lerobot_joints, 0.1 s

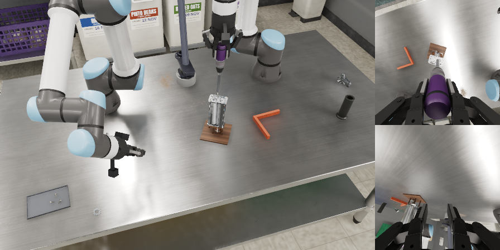R joints -18 15 105 84 67 12, 512 -329 143, -38 54 -75, -66 -73 -19, 36. L joints 35 3 76 79 90 21, 398 16 423, 0 0 -100, -26 -97 0, 32. Camera 1279 -347 1043, -67 18 -72, 27 96 -1
{"right_j1.pos": -18.3, "right_j2.pos": 14.6, "right_j3.pos": 105.1, "right_j4.pos": 84.4, "right_j5.pos": 67.0, "right_j6.pos": 12.3, "right_grip.pos": 42, "left_j1.pos": 35.4, "left_j2.pos": 3.3, "left_j3.pos": 75.5, "left_j4.pos": 78.8, "left_j5.pos": 90.1, "left_j6.pos": 20.6, "left_grip.pos": 37}

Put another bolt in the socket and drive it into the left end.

{"right_j1.pos": -19.3, "right_j2.pos": 14.9, "right_j3.pos": 106.0, "right_j4.pos": 94.9, "right_j5.pos": 72.5, "right_j6.pos": 10.8, "right_grip.pos": 42, "left_j1.pos": 33.3, "left_j2.pos": 1.8, "left_j3.pos": 78.1, "left_j4.pos": 79.9, "left_j5.pos": 90.1, "left_j6.pos": 7.5, "left_grip.pos": 0}
